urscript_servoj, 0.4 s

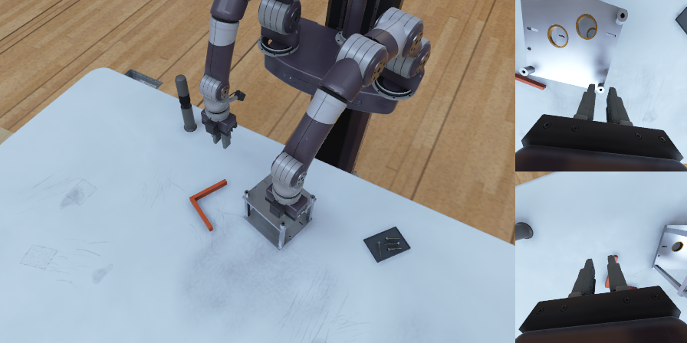R joints 4 10 54 94 0 22 -1, 381 -210 903, -1 0 -100, 7 100 0, 26. L joints -11 42 28 63 0 48 0, 539 91 929, -1 0 -100, 20 98 0, 24. Torso joints 749. Base. Camera 1017 290 1863, -50 -29 -81, -50 87 0
servoj([0.0694, 0.1800, 0.9456, 1.6333, 0.0039, 0.3805, -0.0124]) # right
rq_move(186) # right
servoj([-0.2003, 0.7270, 0.4946, 1.0947, 0.0003, 0.8327, -0.0003]) # left
rq_move(191) # left
set_torso([0.749])
set_base([0.000, 0.000, 0.0000])

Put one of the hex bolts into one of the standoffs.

servoj([0.0691, 0.1949, 0.9314, 1.6449, 0.0037, 0.3682, -0.0119]) # right
servoj([-0.2013, 0.7377, 0.4780, 1.1081, 0.0001, 0.8249, 0.0009]) # left
set_torso([0.773])
